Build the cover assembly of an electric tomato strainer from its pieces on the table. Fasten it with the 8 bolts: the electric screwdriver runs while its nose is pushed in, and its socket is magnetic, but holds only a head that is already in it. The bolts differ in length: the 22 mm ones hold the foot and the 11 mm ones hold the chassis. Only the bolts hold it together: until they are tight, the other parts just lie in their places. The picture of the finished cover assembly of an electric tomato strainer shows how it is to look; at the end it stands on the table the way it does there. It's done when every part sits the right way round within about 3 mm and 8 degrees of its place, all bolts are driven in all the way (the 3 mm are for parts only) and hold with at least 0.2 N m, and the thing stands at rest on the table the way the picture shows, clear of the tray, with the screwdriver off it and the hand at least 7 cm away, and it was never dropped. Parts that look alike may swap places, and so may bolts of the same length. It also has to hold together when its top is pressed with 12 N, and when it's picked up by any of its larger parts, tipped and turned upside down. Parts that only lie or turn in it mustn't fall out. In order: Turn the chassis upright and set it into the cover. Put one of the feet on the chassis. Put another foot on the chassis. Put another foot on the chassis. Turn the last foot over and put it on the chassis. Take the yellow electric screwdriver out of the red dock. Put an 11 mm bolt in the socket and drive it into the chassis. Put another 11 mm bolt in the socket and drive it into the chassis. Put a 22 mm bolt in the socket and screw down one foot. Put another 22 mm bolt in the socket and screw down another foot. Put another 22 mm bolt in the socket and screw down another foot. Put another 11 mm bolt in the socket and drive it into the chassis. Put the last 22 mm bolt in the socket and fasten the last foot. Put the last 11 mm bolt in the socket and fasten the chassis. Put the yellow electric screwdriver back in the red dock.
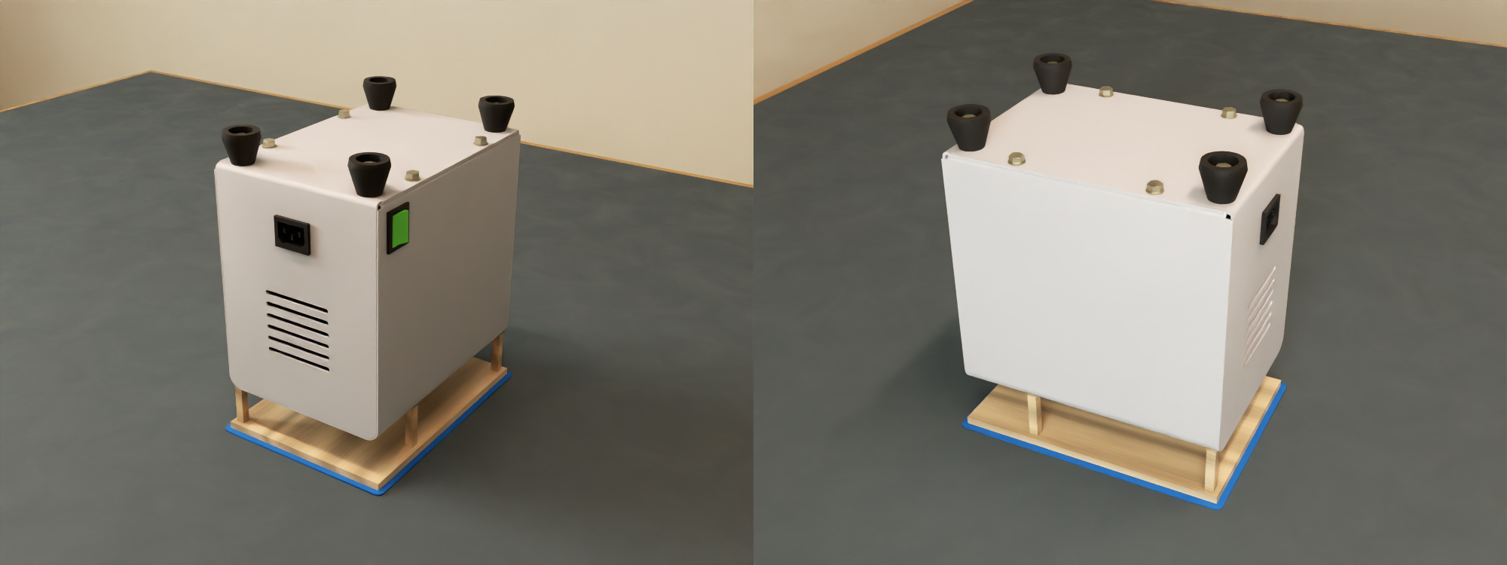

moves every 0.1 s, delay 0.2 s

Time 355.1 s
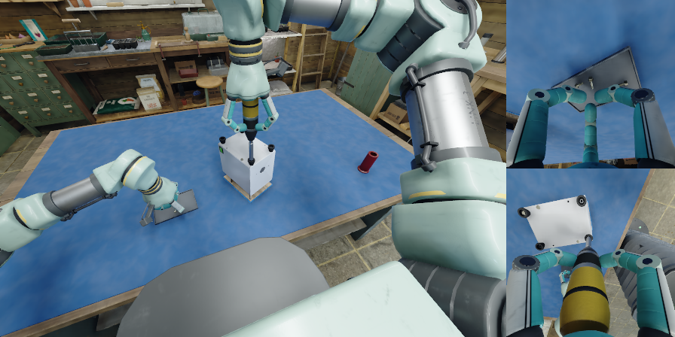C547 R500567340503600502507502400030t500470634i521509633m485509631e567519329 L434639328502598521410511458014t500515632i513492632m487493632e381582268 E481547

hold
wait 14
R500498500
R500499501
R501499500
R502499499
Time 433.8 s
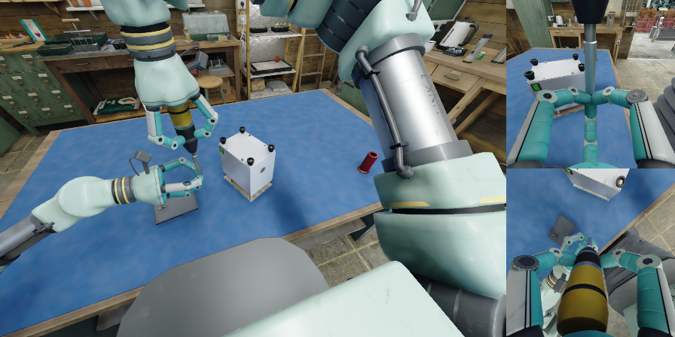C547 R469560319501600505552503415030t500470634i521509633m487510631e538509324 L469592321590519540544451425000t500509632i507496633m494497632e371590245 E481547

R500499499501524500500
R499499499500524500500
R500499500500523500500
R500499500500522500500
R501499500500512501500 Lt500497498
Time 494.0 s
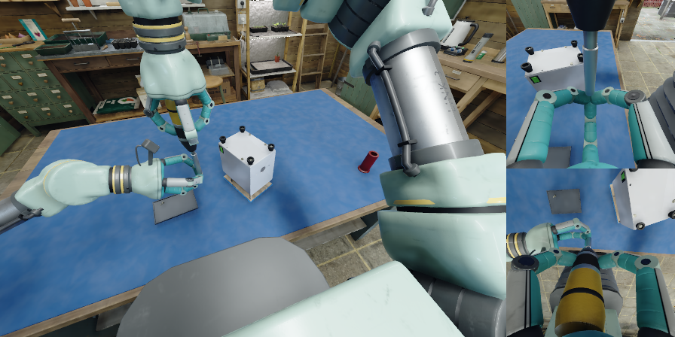C547 R471558320497600502599503485030t500469634i519509633m485511631e542508324 L469591321585537538552454429000t500508633i507495634m494496632e369577250 E481547

R500498498500524500500 Lt500493494i491507492
R500498498500523500500 Lt500492494i491508492m508505494
R500498498501524500500 L501498499i490508491
R500498498501524500500 Lt500491493i489509490m509506493
R501498498500524500500 Lm510506492
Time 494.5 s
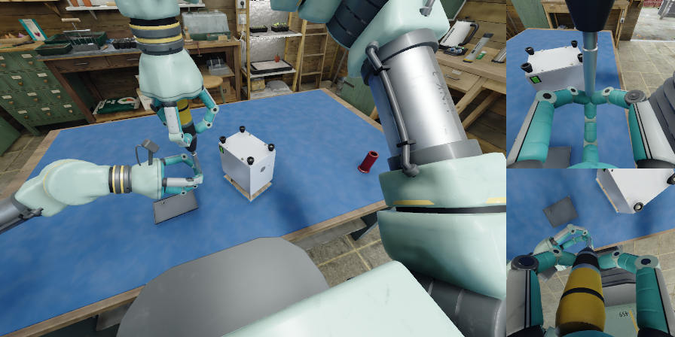C547 R470558319498600502588503452030t500469634i519509633m485511631e541508324 L469591321585537538552454429000t500508633i507495634m494496632e369577250 E481547

R501499498500523500500 Lt500490492i488509489
R501499498500523500500 Li487510488m511507491
R500499499500523500500 Lt500489491i487510487
R500498499500524500500 Li486510487m512507490
R500498499500524500500
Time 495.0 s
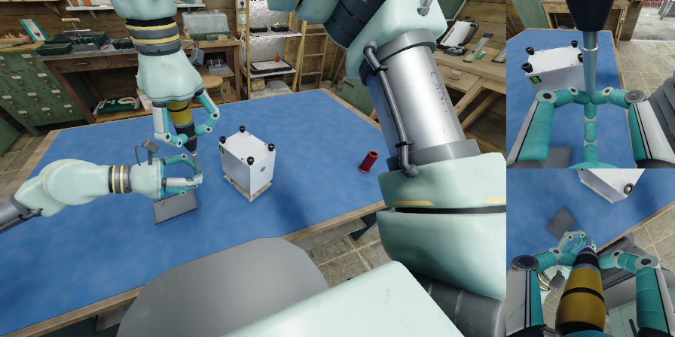C547 R470558319499600503566503425030t500469634i519509633m485511631e540508324 L469591321585537538552454429000t500507633i507495634m494496632e369577250 E481547

R500498499501524500500
R500498498501524500500e496504504
R500498498500524501500
R500499499500523501500
R500499499500523500500 Lm512507491
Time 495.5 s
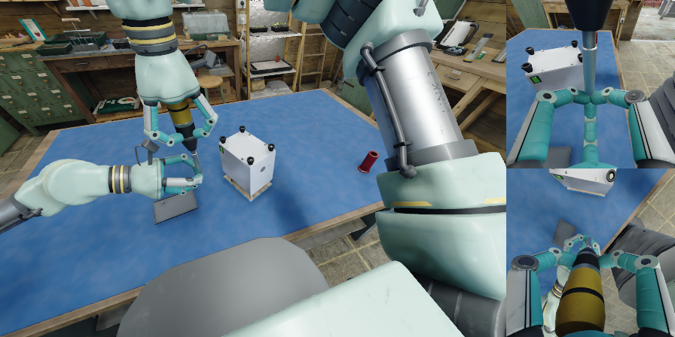C547 R469559319500600503536503407030t500469634i519509633m485511631e539508324 L469591321585537538552454429000t500507633i507495634m494496632e369577250 E481547

R500499499500523500500
R500498499500520500500
R501498499500508500500
R502499499500495500500 Li486511487
R503499499500487500500
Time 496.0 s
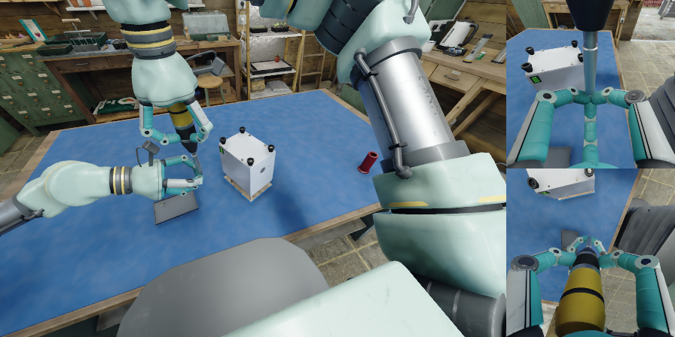C547 R469559319500600503503503400030t500469634i519509633m485511631e538510325 L469592321585537538552454429000t500507633i507495634m494496632e369577250 E481547

R503498499501486500500
R502497499
R502496499
R501496499500498500500
hold
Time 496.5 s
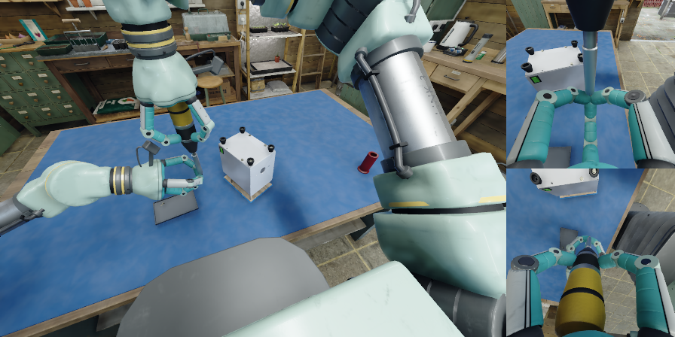C547 R469559319500600504514503401030t500469634i519509633m485511631e538510324 L469592321585537538552454429000t500508633i507496634m494496632e369577250 E481547

hold
R502498499
hold
hold
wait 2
R502499499
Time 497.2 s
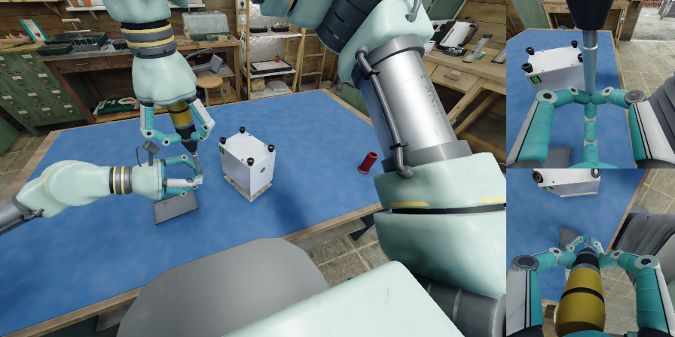C547 R469559319500600503516503401030t500469634i519509633m485511631e538510324 L469592321585537538552454429000t500508633i507496634m494497632e369577250 E481547

hold
R502500499
R502500499500495500500
R502499499500487500500 Li486511486m511506491
R502499499500481500500
R503498499500477500500
R503498499500476500500
R503498499500476500500
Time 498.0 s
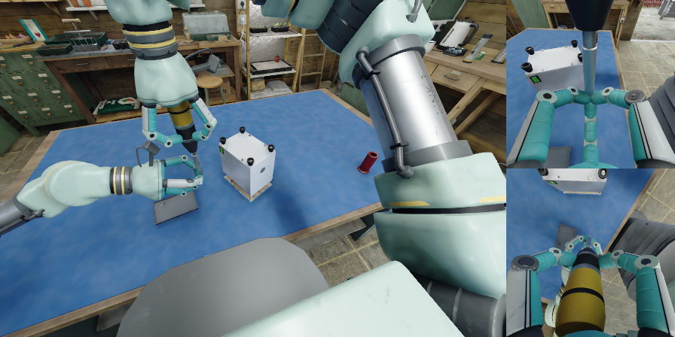C547 R469560319500600503530503405030t500469634i519509633m485511631e538510324 L469592321585537538552453429000t500507633i507496634m494496632e369577250 E481547

R503498499500476500500
R503498499500477501500
R503499500500477501500
R503499500500476500500
R503499500500476500500
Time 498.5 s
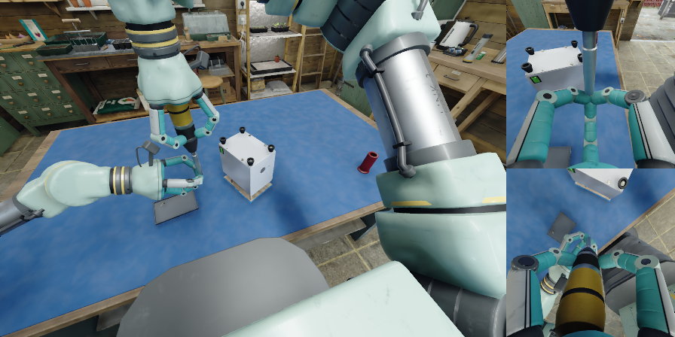C547 R470559319499600503561503421030t500469634i519509633m485511631e540509324 L469592321585537538552454429000t500508633i507496634m494496632e369577250 E481547

R503498500500476500500
R503498500500477500500
R503498500500477500500
R503499500500477500500
R503499500500476500500
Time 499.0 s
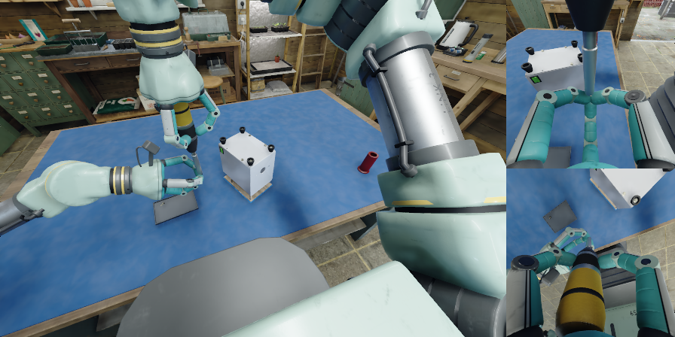C547 R470559319498600503585503447030t500469634i519509633m485511631e541509324 L469592321585537538552454429000t500507633i507496634m494496632e369577250 E481547

R503499501500476500500 Lm511506492
R502499501500476501500
R502499501500476501500
R502499500500476501500m516483481
R502499500501477500500
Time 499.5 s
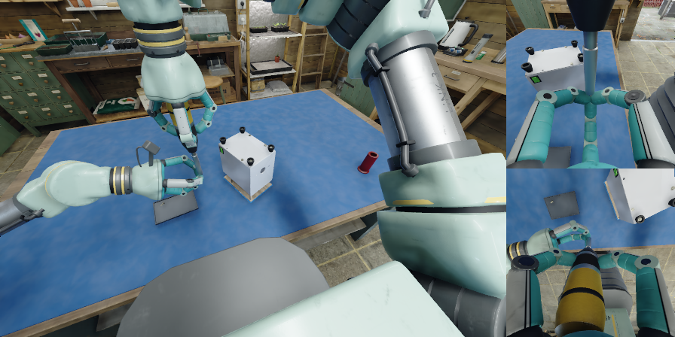C547 R471559320498600502598503479031t500469634i519509633m485511631e542508324 L469592321585537538552454429000t500507633i507496634m494496632e369577250 E481547

R502498500501477500500
R502498500500486500500
R502498499500499500500
R502499498500510500500
R501499498500515500500i488493493 Li487512486
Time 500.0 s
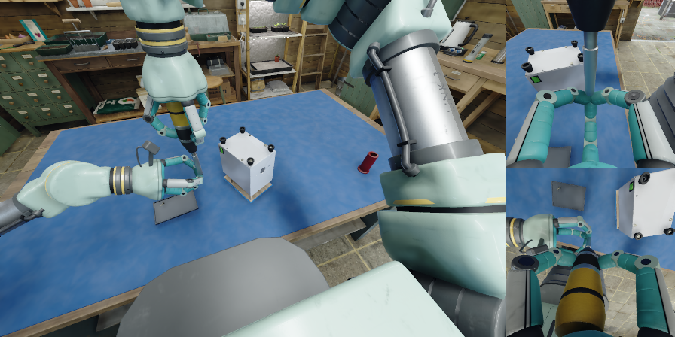C547 R471559320497600501600503508030t500469634i519509633m485511631e542508324 L469592321585537538552454429000t500507633i507496634m494496632e369577250 E481547

R501498498500512500500m517483480
R501497499
R502496499m516483481
hold
hold
